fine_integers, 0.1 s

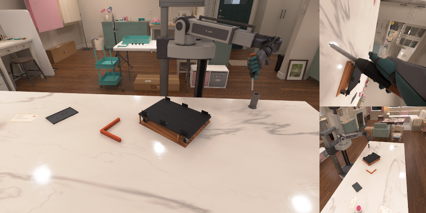R 479 308 248, -2 -88 -48, 100 0 -3, 0, tips 65 96 79, 21 40 86, 5 32 79, -11 31 74, -28 37 71. Base. Camera 1439 -45 573, -85 -9 -52, -10 99 -1
47898,30832,24782,15635,15865,-9606,0,6543,9559,7884,2090,4026,8562,470,3175,7902,-1121,3081,7387,-2780,3740,7071,0,0,0

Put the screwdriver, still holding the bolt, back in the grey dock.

47667,33406,25147,14298,15924,-9798,0,6416,9496,8046,2108,3882,7948,482,3202,7206,-1102,3060,6882,-2777,3679,6903,-1,0,0
